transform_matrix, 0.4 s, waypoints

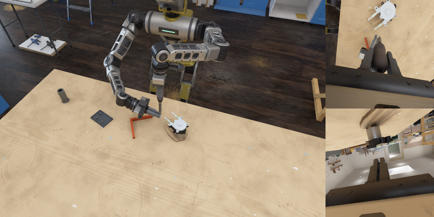R 518 80 124, 0 97 -24, -100 0 0, 4. L 523 95 306, 2 -1 -100, 99 16 1, 32. Base. Camera 1172 332 1002, -61 -21 -76, -32 95 -1
right matrix: -0.004 -1.000 0.000 0.518 -0.242 0.001 0.970 0.080 -0.970 0.003 -0.242 0.124; gripper: 0.004
left matrix: -0.165 0.986 0.015 0.523 0.986 0.165 -0.008 0.095 -0.010 0.014 -1.000 0.306; gripper: 0.032
base: 0.000 0.000 0.000

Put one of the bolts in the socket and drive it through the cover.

right matrix: -0.005 -1.000 0.001 0.518 -0.244 0.002 0.970 0.087 -0.970 0.004 -0.244 0.124; gripper: 0.000
left matrix: -0.165 0.986 0.015 0.523 0.986 0.165 -0.008 0.095 -0.011 0.014 -1.000 0.307; gripper: 0.022
